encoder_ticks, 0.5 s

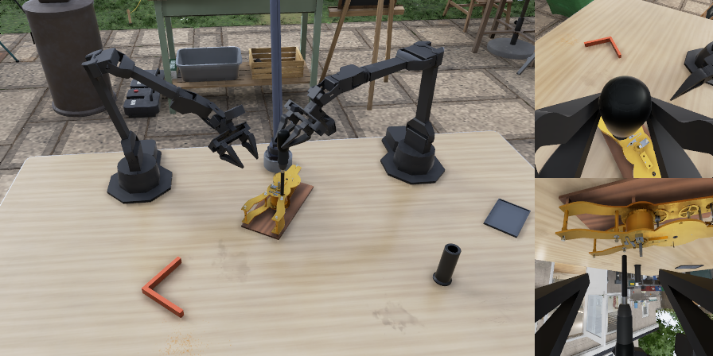R joints 91 -13 137 -79 39 -77, 182 -114 156, 61 58 -54, -71 71 -4, 65. L joints 67 6 88 -1 37 1, 278 -29 272, 31 -70 -64, -91 -41 0, 34. Camera 1282 -183 918, -79 9 -60, 11 99 0
3081,1897,3612,1150,2495,1172,65,2806,2113,3044,2041,2468,2059,34

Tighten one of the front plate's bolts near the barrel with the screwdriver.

3081,1897,3612,1150,2495,1172,65,2806,2117,3043,2041,2468,2059,24
